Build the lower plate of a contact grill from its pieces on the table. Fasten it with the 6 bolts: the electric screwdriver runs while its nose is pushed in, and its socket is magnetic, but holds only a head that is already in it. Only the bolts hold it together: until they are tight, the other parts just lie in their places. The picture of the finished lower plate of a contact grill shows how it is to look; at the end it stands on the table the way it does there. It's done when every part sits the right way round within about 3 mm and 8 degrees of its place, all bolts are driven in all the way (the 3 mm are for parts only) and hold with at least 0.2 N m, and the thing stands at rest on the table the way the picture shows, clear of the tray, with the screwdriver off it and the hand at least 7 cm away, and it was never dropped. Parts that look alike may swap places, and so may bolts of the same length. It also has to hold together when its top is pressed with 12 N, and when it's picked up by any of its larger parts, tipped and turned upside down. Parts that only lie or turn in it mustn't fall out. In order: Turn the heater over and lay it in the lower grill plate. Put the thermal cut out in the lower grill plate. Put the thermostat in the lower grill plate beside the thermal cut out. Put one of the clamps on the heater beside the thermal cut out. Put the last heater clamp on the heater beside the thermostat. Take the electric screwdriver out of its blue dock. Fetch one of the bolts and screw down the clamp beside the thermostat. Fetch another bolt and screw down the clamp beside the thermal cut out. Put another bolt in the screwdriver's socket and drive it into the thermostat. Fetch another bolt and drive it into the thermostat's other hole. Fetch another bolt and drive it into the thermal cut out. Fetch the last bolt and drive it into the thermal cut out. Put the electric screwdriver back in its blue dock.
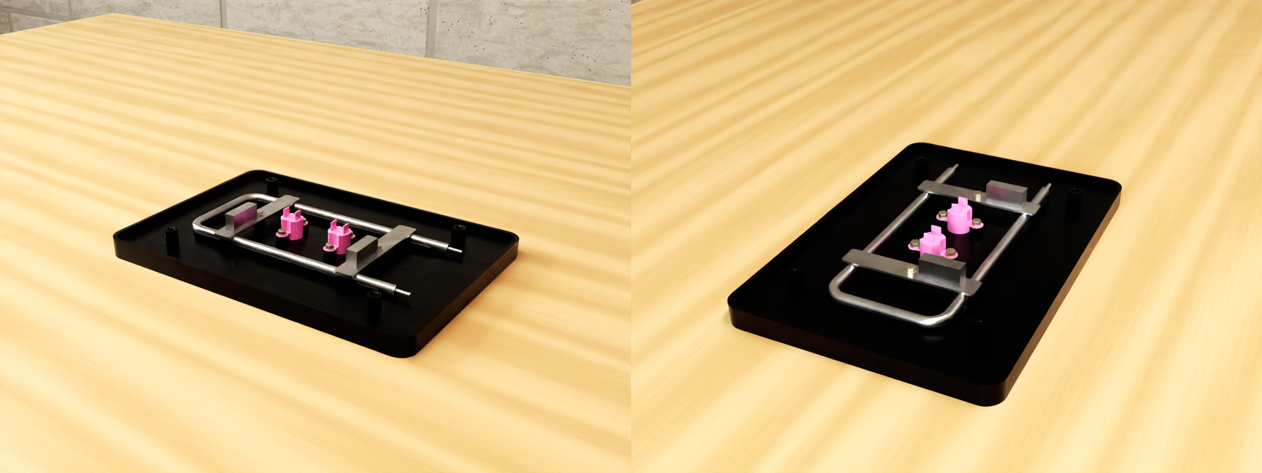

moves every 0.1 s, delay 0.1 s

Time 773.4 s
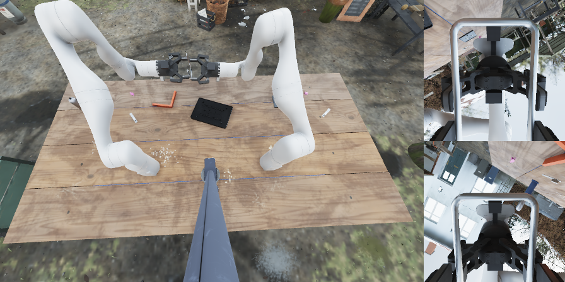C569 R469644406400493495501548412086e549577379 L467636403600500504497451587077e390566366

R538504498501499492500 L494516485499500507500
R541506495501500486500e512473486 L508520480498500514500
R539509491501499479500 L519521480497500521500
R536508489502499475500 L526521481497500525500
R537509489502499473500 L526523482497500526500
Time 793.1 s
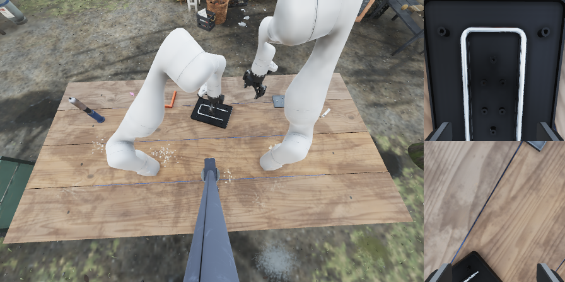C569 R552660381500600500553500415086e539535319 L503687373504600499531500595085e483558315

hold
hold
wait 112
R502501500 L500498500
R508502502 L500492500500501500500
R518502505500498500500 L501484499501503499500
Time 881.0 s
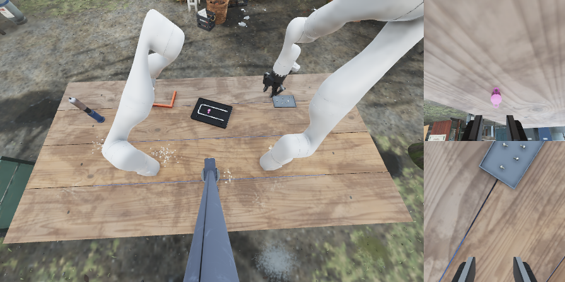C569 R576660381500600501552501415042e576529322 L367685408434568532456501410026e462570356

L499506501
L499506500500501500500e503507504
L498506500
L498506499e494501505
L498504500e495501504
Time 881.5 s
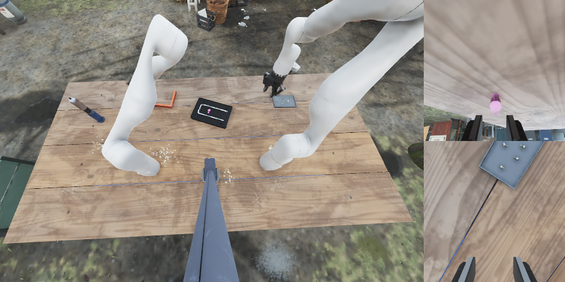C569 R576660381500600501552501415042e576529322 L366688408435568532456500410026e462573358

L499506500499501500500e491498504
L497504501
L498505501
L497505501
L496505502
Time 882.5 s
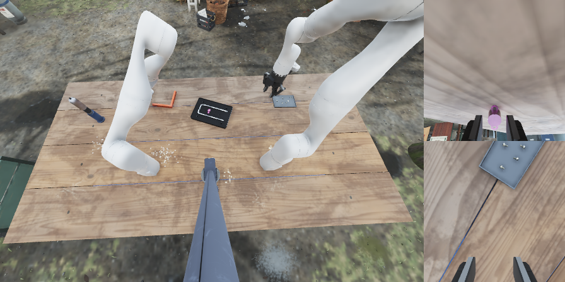C569 R576660381500600501552501415042e576529322 L363693409435568533455500411026e455574363

L498503501
L498502500
L499501500
hold
L501500501500500500473
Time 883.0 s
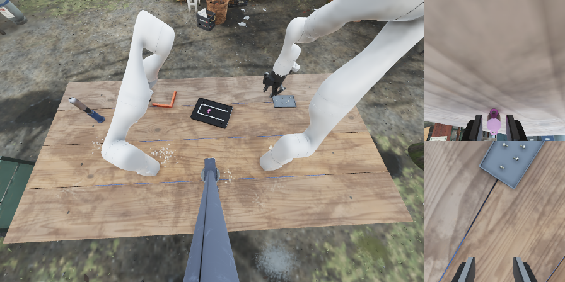C569 R576660381500600501552501415042e576529322 L362694409435568533455500411026e452574365

L500500500
hold
hold
hold
hold
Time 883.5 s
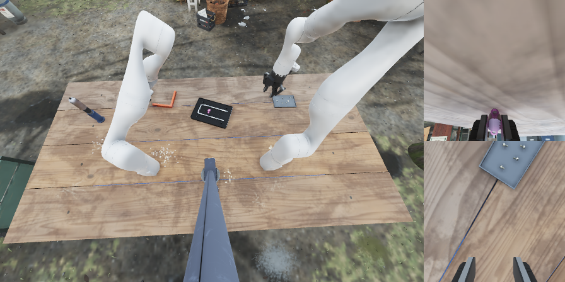C569 R576660381500600501552501415042e576529322 L362694410435568533455500411014e453574365

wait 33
R498499501 L500498500
R491496502500500501500 L500491500
R481494503500500504500 L501482500501500499500
R472492503499500511500 L504472499502501495500
R467492502499500517483 L509466498502502491500
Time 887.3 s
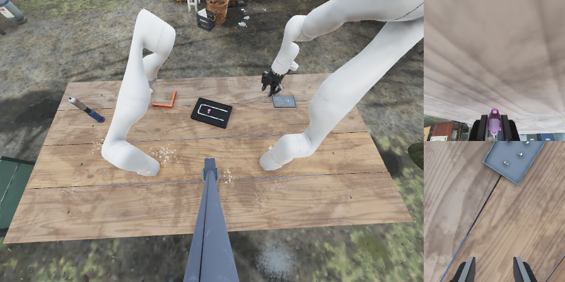C569 R573659382497600501552502415042e576528322 L362691410435569533455501411014e454572362

R466491502499500522500e523502504 L517461498504504485500
R466491502499500525500 L525464496505505480500
R466490502499500527500 L530466496505505478500
R465490502499500528500 L536472494504505476500
R465490502498500528500 L539477493504505475500
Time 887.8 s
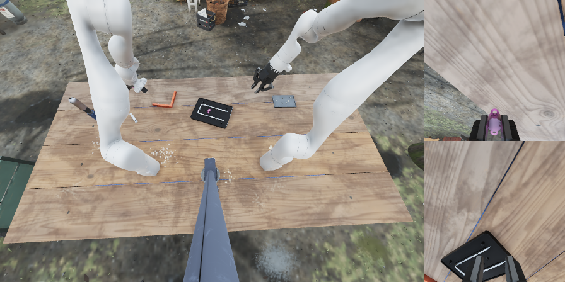C569 R555654383461592499548520415025e585530325 L372673408459581542452520415014e436544341

R465489502498501528500 L541480494504505475500e458473461
R465488503499501528500 L543483493503505475500
R465488504499501528500 L545485492502505475500
R464489504499500529500 L545487492501506475500
R464490504499500529500e539535539 L544489491501506475500
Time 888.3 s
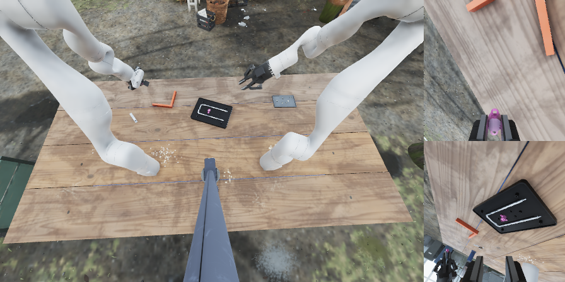C569 R536649384423564497534538414025e598537337 L394663404500587549459545420014e418531323

R465491503499501528500 L543489491500505475500
R465490502498501527500 L543488490500505474500
R466489500498501527500 L543489490499506474500
R467489500499501525500 L542491489498506475500
R470492500499501519500 L544490490497506475500
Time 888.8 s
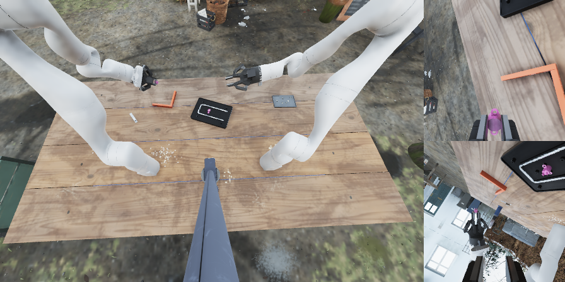C569 R518643386402521496514547413025e615558358 L417657398542578547475559423014e410531323

R472494499499501513500 L545490492497507475500
R478497498500501507500 L546490493497507475500
R486499498500500503500 L546490493496507475500
R494500500 L545491493495508475500
R498500501 L544491492495508476500
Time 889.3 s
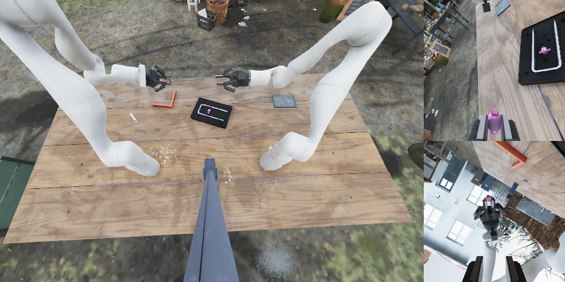C569 R505641385400500496503548413025e617572370 L441652394576555536492562422014e404537336

R500500500 L544492491495509476500e489532544
L544492490495509476500
L544491489494510476500
L544490490494509477500
L545491492494509481500
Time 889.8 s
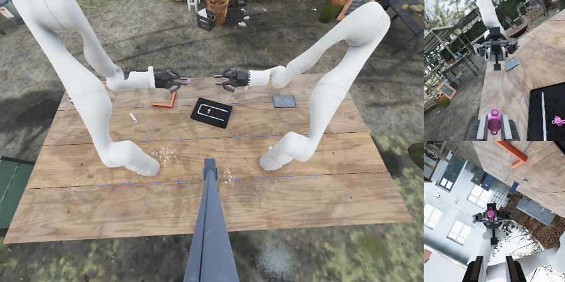C569 R505641385400500496503548413025e617572370 L464646389596521517503555416014e399553356

L544493493495508484500e513531529
L538494495497505490500
L530496496499502495500
L521497498
L513499500
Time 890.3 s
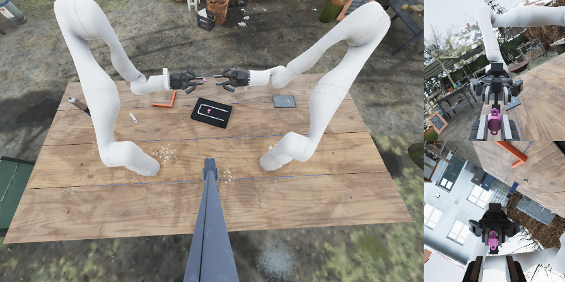C569 R505641385400500496503548413025e617572370 L485642385600498505506548412014e404565368

L505500501
L502501500500500500500
hold
hold
hold
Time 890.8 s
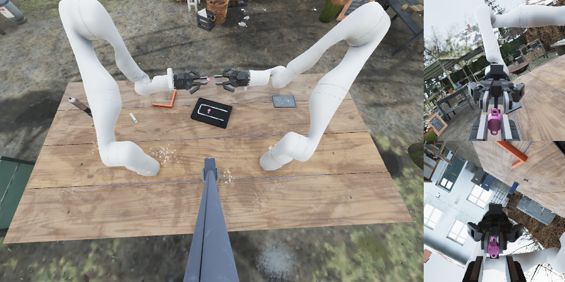C569 R505641385400500496503548413025e617572370 L488642385600498505506548412014e406565368

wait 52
R497500500
R494501500
R492501499
R492501499
R491500499
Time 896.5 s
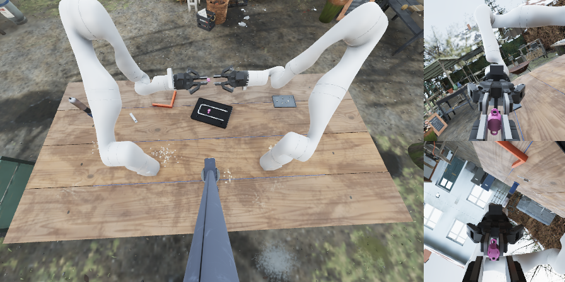C569 R503641385400500496503548413025e616572371 L488642385600498505506548412014e406565368

R491500500
R493500500501500500500
R494500500
R494500500
R494500499
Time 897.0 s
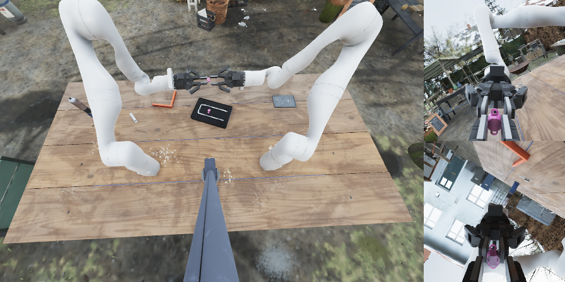C569 R499641385400500496503549413025e613573372 L488642385600498505506548412014e406565368

R496499499
R497499500
hold
hold
R501500500500501500475
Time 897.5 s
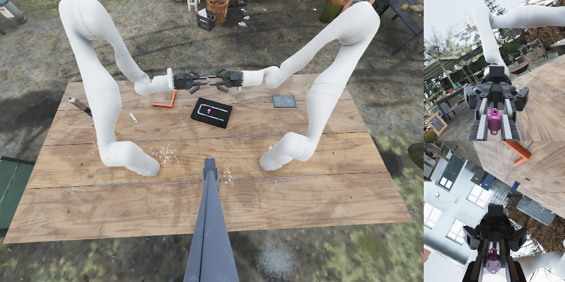C569 R496641385400500496503549413025e612573373 L488642385600498505506548412014e406565368

hold
hold
hold
hold
hold
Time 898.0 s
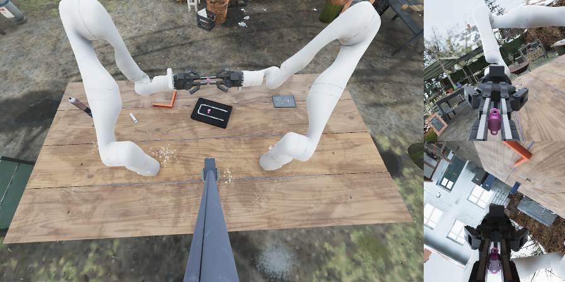C569 R497641385400500497502549413015e612573373 L488642385600498505506547412014e406565368

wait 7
L500499501500500500514
L500499501500500500512
hold
hold
hold
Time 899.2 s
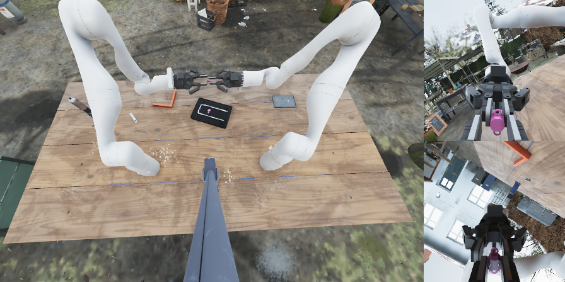C569 R497641385400500497503549413015e612573373 L488642385600498505506548412027e406565368

hold
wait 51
L499500500
R506500501 L493500499
R514501501 L484500499
R521508500502500495500 L471502498497500501500
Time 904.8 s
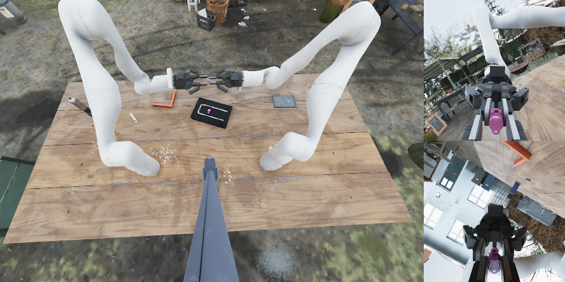C569 R497641385400500497503549413015e613573372 L487642385600498505505547412026e406565368

R522515496505499489500 L462505496494500503500e482496495
R516520495508499483500 L460507494488500506500
R506521494510498479500 L463508493482500509500e495484486
R499521493511497477500 L467509494478498511500
R498521493511497477500 L471509495478498511500e504481484
